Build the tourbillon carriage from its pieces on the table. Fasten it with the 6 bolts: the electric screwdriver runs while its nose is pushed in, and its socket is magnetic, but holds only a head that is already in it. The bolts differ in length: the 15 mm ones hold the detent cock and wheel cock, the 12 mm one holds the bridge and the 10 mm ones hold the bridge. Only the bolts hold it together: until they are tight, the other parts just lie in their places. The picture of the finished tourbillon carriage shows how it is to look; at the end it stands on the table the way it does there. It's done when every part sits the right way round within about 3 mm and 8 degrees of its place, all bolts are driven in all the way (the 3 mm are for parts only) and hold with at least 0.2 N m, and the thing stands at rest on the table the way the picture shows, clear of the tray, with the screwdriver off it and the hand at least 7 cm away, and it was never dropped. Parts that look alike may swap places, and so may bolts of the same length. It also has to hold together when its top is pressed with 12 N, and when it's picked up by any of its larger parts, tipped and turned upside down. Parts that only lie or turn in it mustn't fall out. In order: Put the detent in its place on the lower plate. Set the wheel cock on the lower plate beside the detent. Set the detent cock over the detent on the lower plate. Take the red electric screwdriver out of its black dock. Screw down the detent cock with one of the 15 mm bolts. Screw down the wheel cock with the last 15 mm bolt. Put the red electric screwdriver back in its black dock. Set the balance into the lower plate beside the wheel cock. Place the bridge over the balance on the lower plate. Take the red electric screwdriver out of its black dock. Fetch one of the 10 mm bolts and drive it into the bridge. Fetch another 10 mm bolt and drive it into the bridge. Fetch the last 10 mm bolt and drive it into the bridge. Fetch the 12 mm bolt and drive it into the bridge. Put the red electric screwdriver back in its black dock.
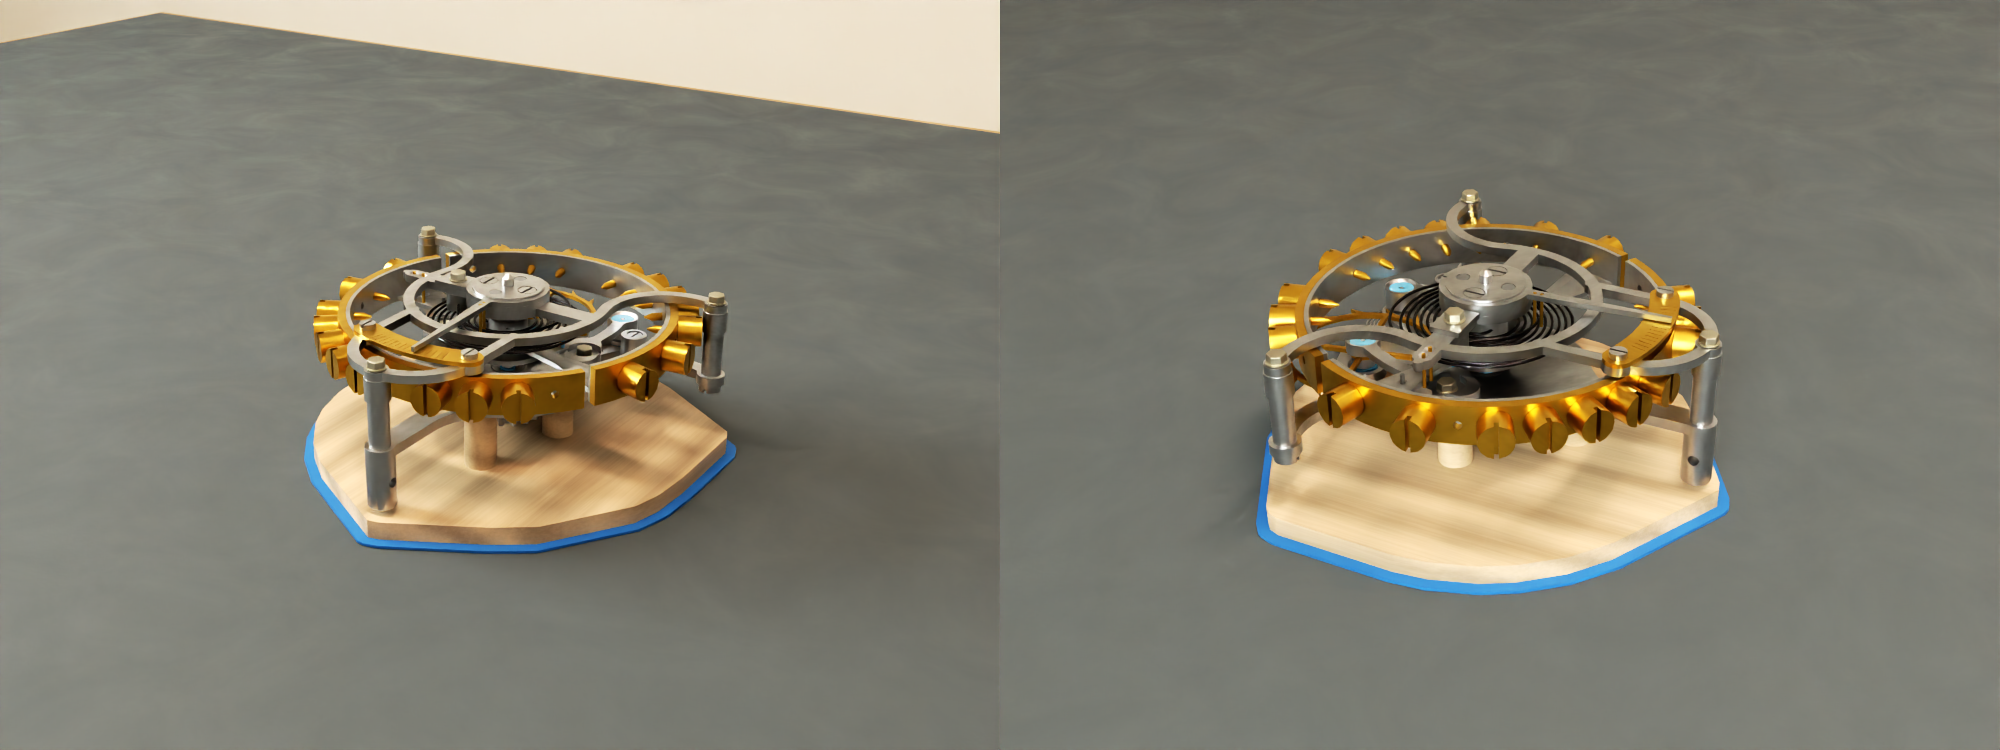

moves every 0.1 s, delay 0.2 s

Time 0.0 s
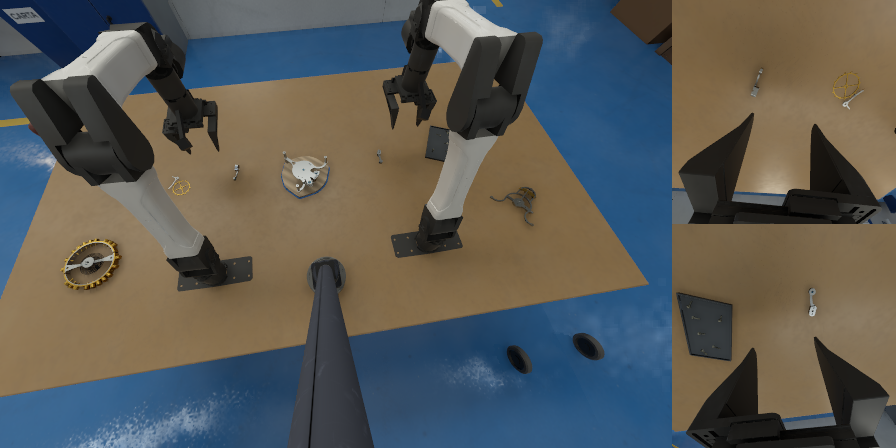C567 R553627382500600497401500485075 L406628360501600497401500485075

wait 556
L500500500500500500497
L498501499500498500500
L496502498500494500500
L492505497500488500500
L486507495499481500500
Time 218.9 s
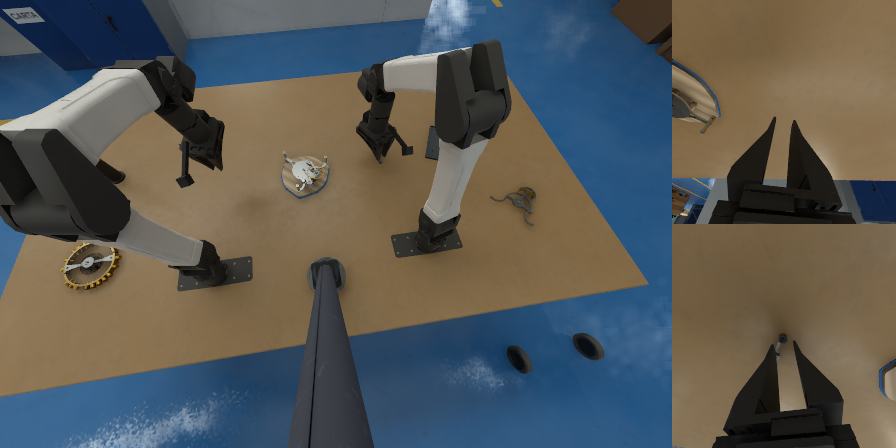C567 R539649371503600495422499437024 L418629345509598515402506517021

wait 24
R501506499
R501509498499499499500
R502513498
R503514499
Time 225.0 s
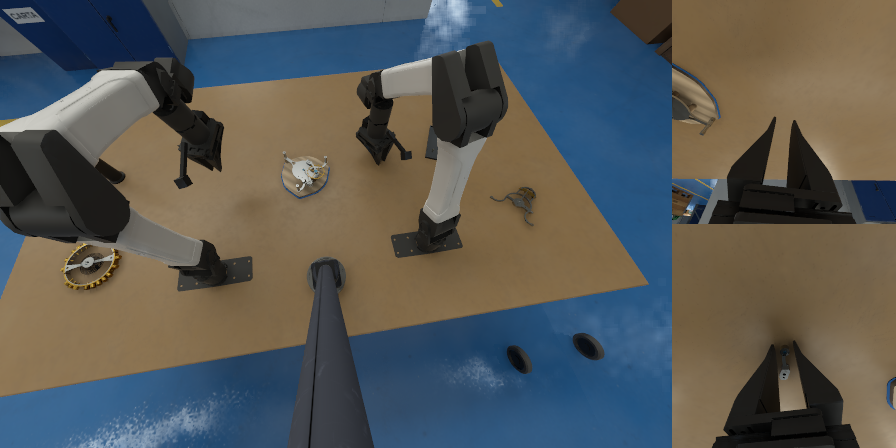C567 R539654371504600495423500436024 L418630345509598515402506517021

R501503500
R501500500
R501495500
R500490501
R499485502
R500483503
R500485503
R499488502
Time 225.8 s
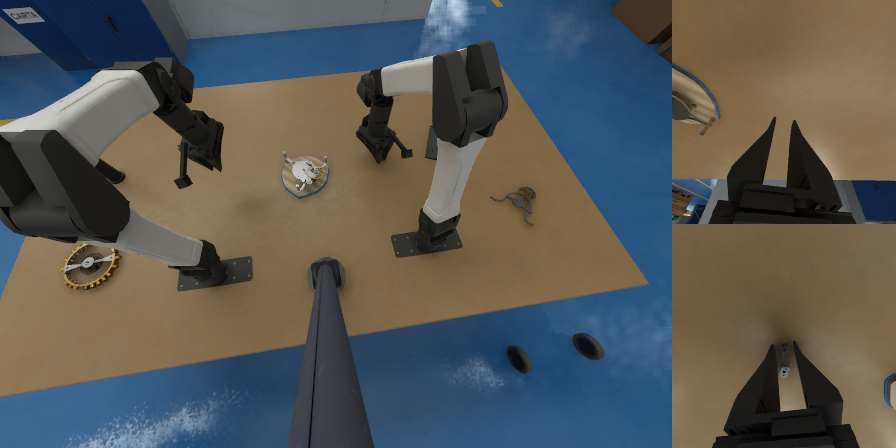C567 R540651370505600493423499436024 L418630345509598515402506517021

hold
hold
hold
hold
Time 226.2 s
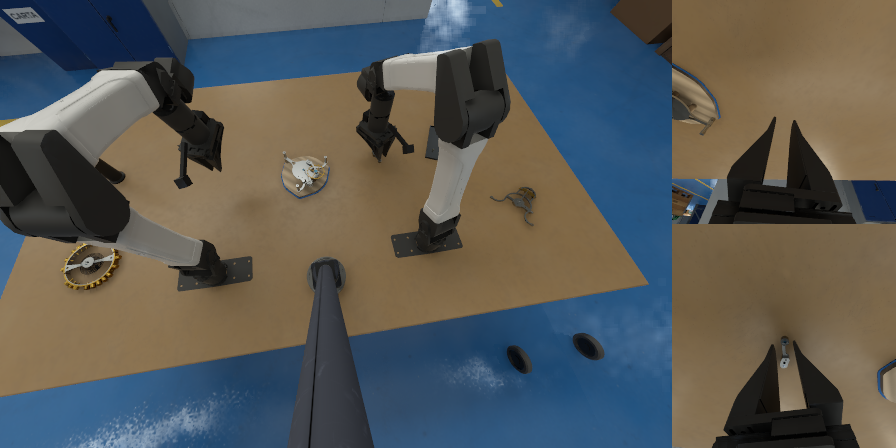C567 R539648371504600494423499436024 L418630345509598515402506517021

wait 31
R500495501501500500500
R500494501501502500500
R499492501501505500500
R499491501501510499500
R500490501502517499500
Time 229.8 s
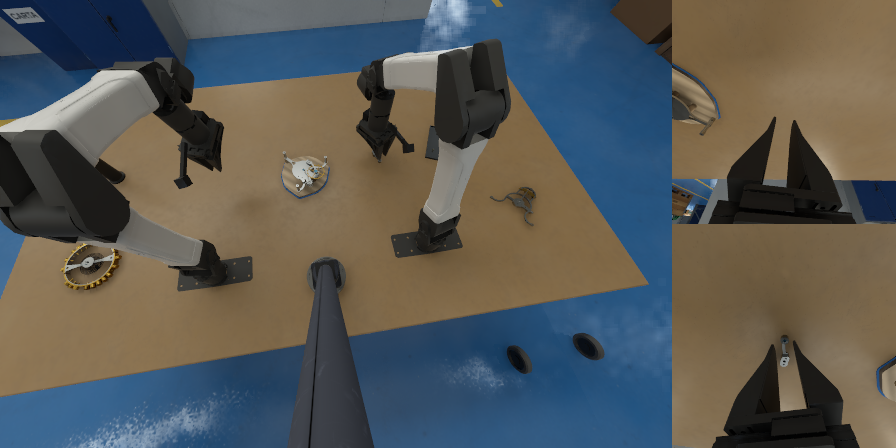C567 R539647371504600494421499438024 L418630345509598515402506517021

R500490501502524499500
R501492500502529499500
R501494501502530499500
R501497502502528499500
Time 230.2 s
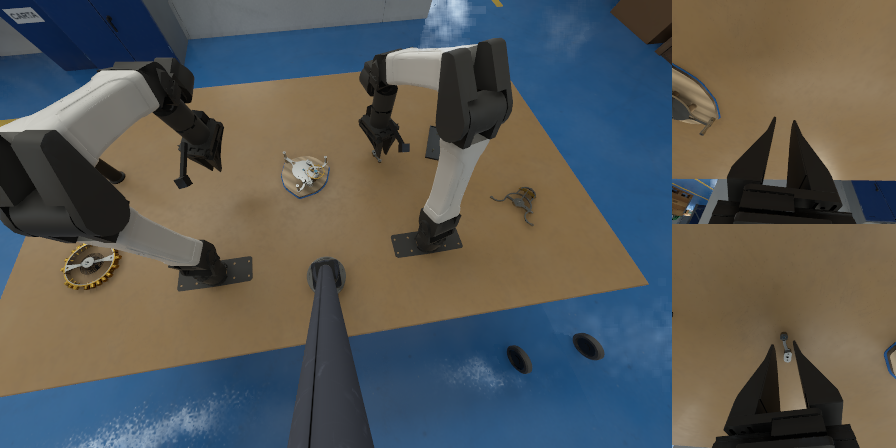C567 R539645371504600494409501460024 L418630345509598515402506517021

R500503502502523499500
R500508501502517500500
R500512500501511500500
R501513500
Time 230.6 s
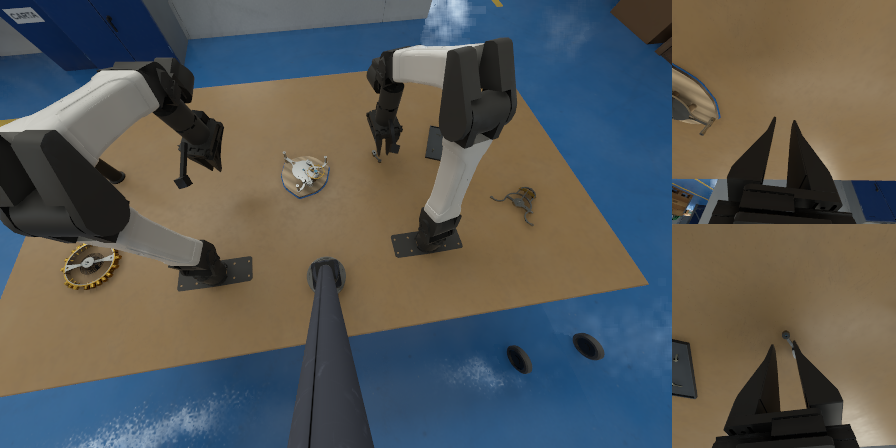C567 R539645371504600494401503487024 L418630345509598515402506517021

R500511501500503500500
R500509500
hold
hold
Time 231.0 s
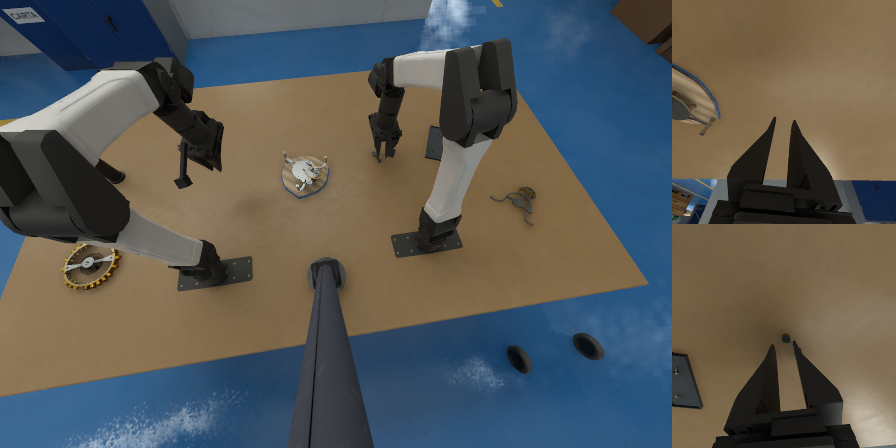C567 R539649371503600495400503492024 L418630345509598515402506517021

hold
hold
R500503500
hold
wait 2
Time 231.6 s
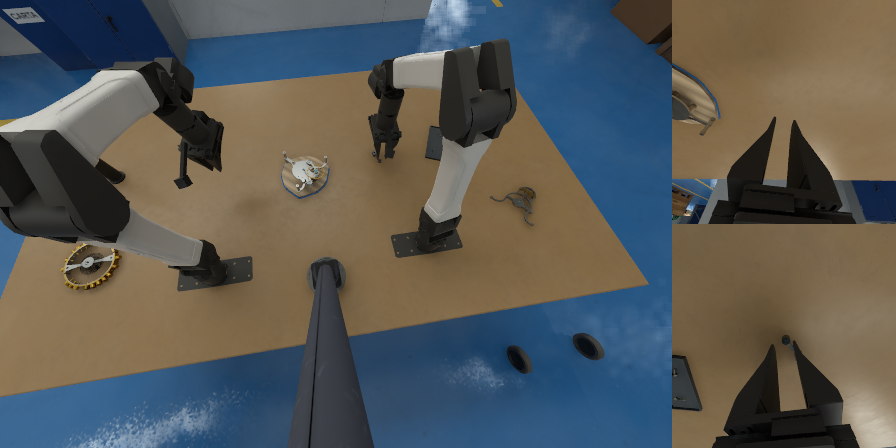C567 R539649371503600495400503492024 L418630345509598515402506517021

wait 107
R500502500500501500496
R501500504502501500500
R502496510506502500500
R503491520513503500500
R506485533521505500500
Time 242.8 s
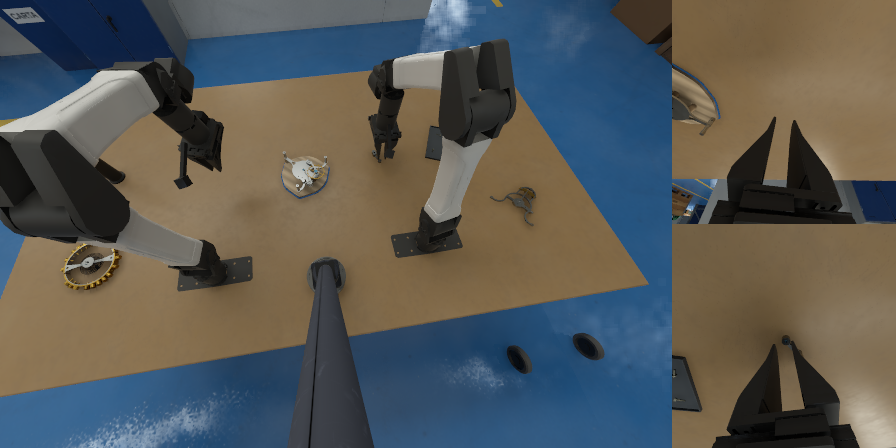C567 R539649372503600496400503493020 L418630345509598515402506517021

R508484545528508500500
R511487552533510500500
R512496550532510500500
R512505545528509500500
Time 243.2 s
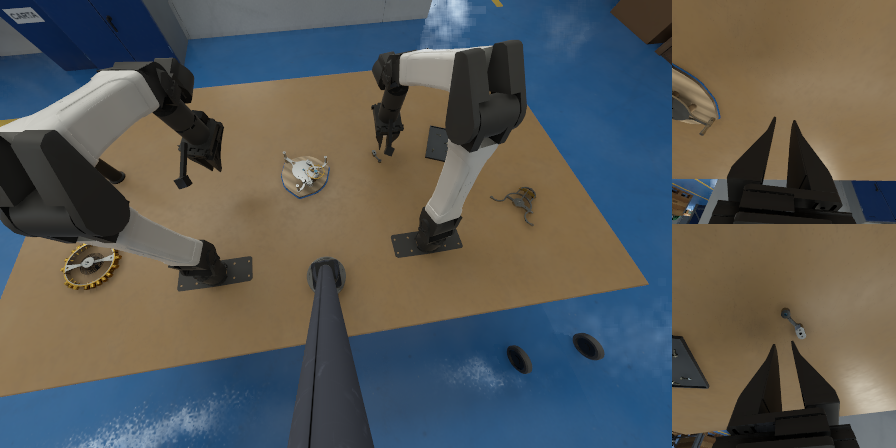C567 R541645384504598521400504500020 L418630345509598515402506517021

R509511537521507500500
R506514528514505500500
R504513519508503500500
R503513512
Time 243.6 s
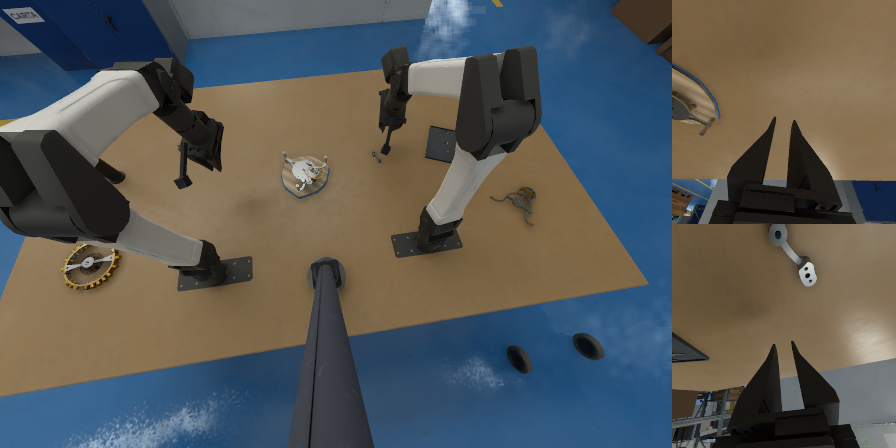C567 R545647399507587549401502511020 L418630345509598515402506517021

R502511506
hold
hold
hold
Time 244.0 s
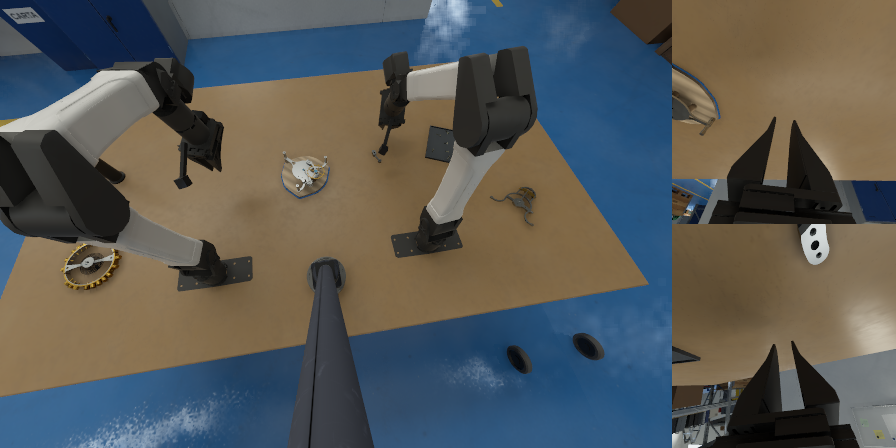C567 R545650403508584554401501513020 L418630345509598515402506517021

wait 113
R501501499
R501498499
R502494496499502499500
R501489492500504499500
R500485486501507499500
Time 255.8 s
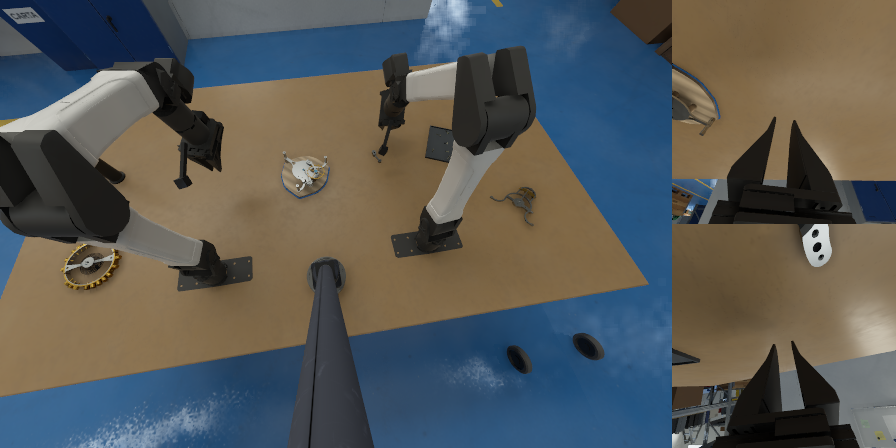C567 R545650403508584553401502512020 L418630345509598515402506517021

R498484479502510500500
R498491475501511500500
R499501475500512499500
R501509482500510499500
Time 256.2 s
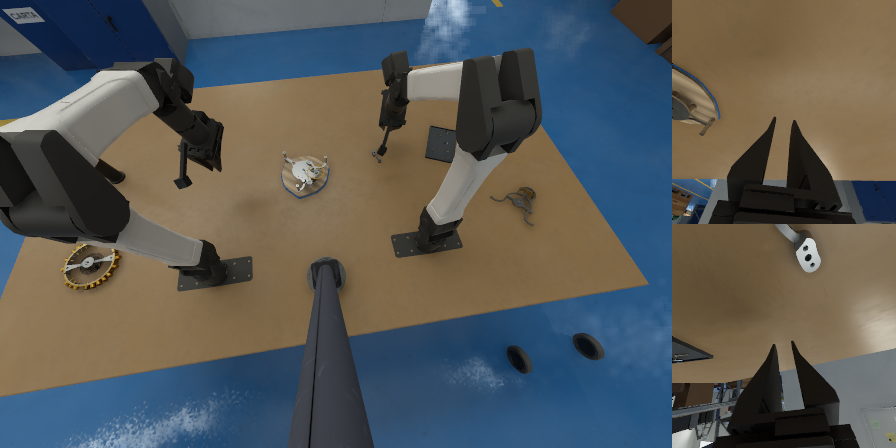C567 R545646398513584553402502521020 L418630345509598515402506517021

R503512490
R503511498500503500500
R501508503
R501506504
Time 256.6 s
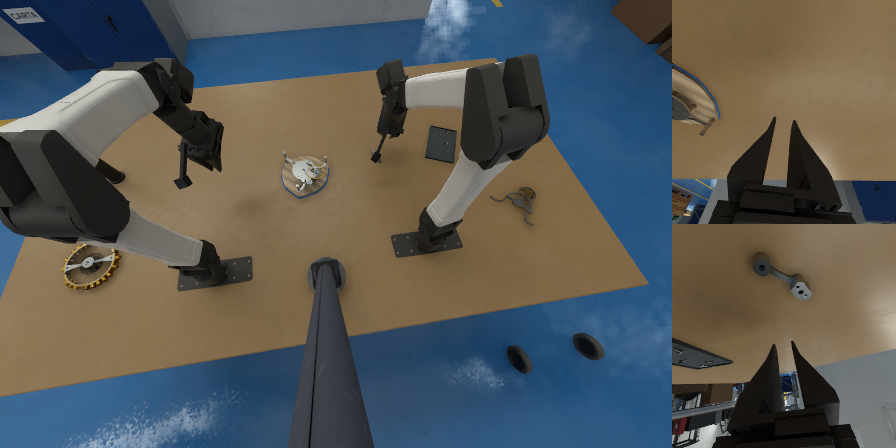C567 R545649392519584551405503531020 L418630345509598515402506517021

R502506501
R502504499499501499500
hold
hold
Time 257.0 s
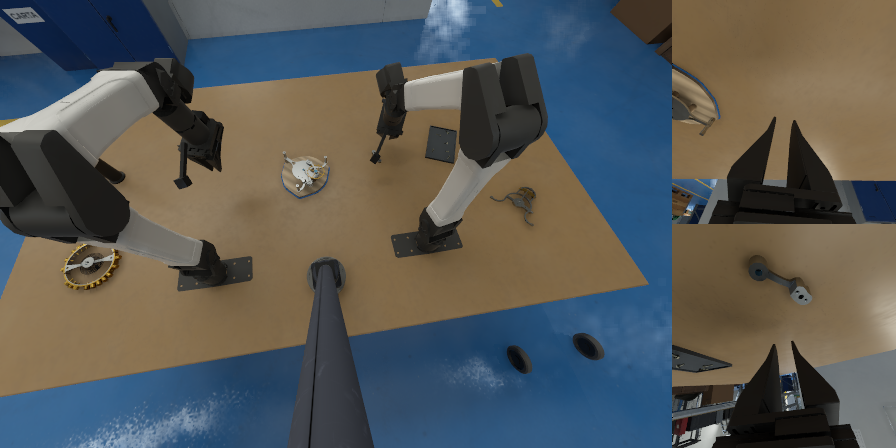C567 R545650393519584552405502531020 L418630345509598515402506517021

R502502500
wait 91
R501499501
R501497503
R501495510500500500500
R501494519
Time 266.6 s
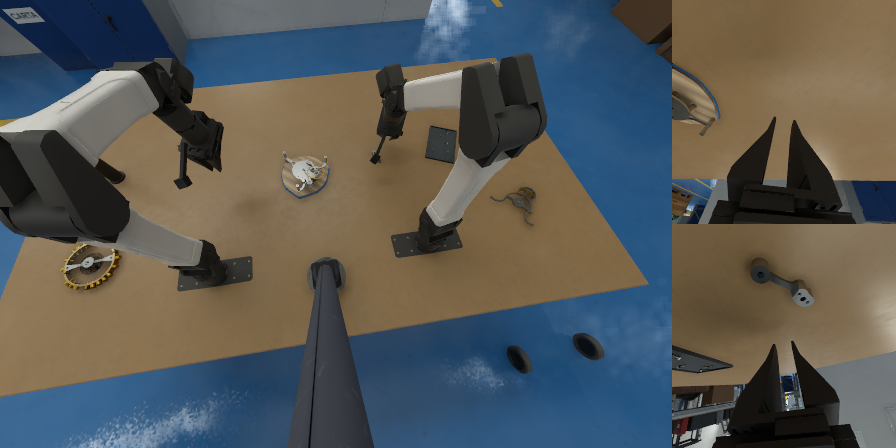C567 R545650393519584551405503531020 L418630345509598515402506517021

R501497527500499500500
R502502531500498500500
R502506526
R502508518
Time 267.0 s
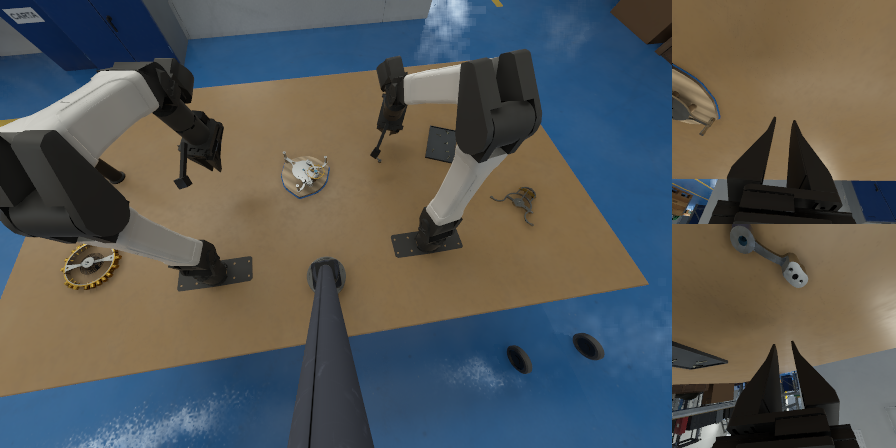C567 R545649400519584552405503531020 L418630345509598515402506517021

R501506511
hold
hold
hold
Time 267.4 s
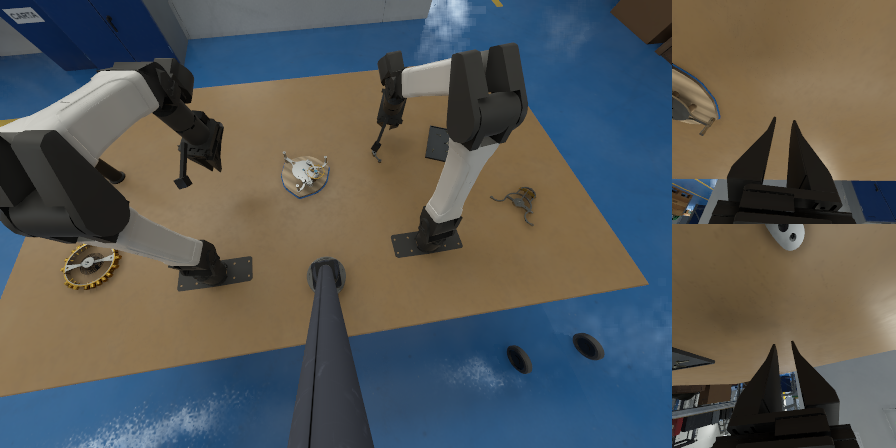C567 R546651405519584551405503530020 L418630345509598515402506517021

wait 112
R500499502
R500496502
R499492503500500501500
R499488506496500502500
R499485509492501503500
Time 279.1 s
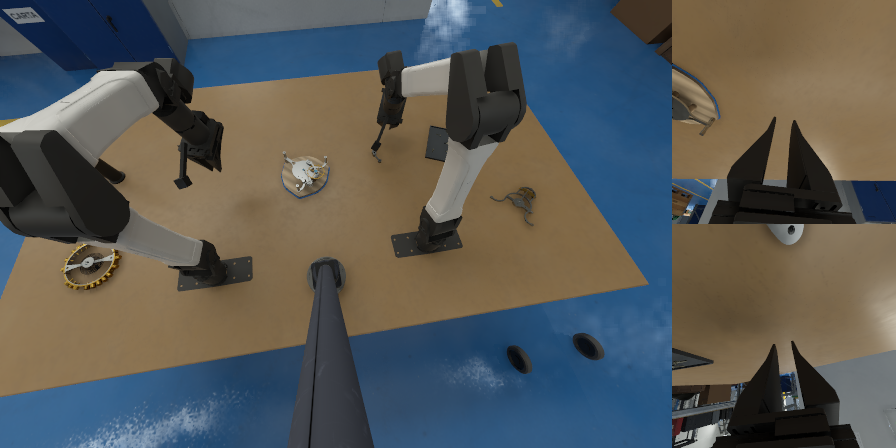C567 R546650406518584551405503530020 L418630345509598515402506517021

R498484515485502506500
R498488515479504508500
R499493513473505510500
R501500506471506511500
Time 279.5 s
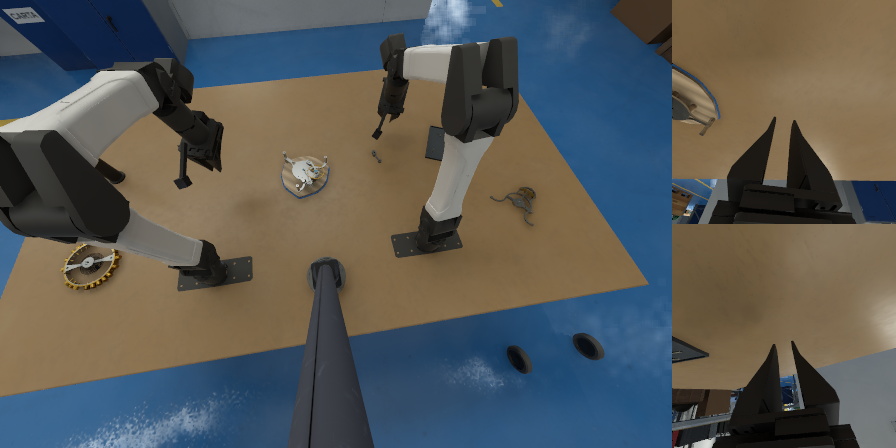C567 R545644410514591538405501531020 L418630345509598515402506517021

R502506500473507510500
R502510497478506508500
R502513496485504505500
R501514499491503503500
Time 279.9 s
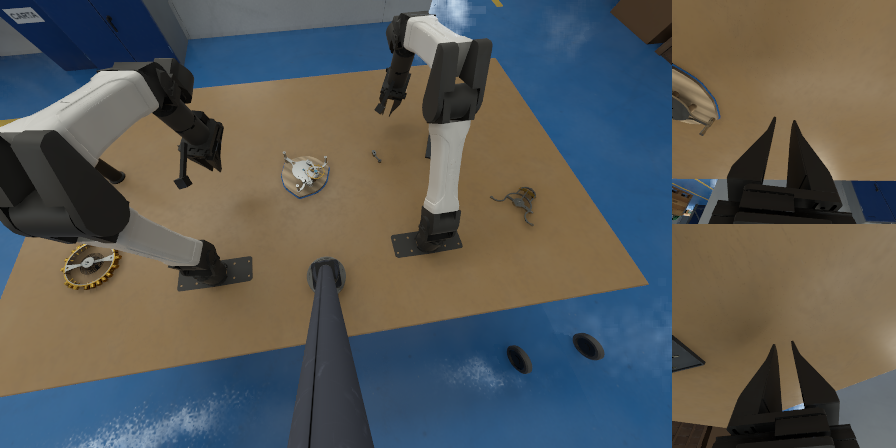C567 R546646411505600506407502537020 L418630345509598515402506517021

R500513500495502501500
R499512502
hold
R501508501498501500500
